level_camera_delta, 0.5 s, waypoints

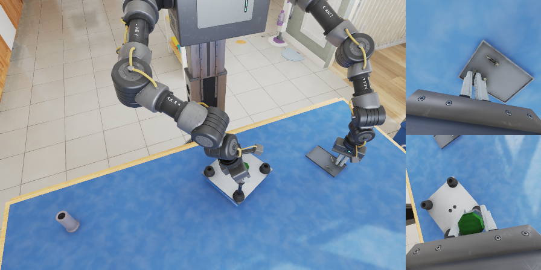R 123 715 443, 41 90 12, 28 0 -96, 32. L 579 910 620, 0 100 0, -86 0 51, 7. Base. Camera 929, -2 75 66, 100 2 0

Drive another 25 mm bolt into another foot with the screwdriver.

R500505501499500501468 L498502496500500500502 B500500500
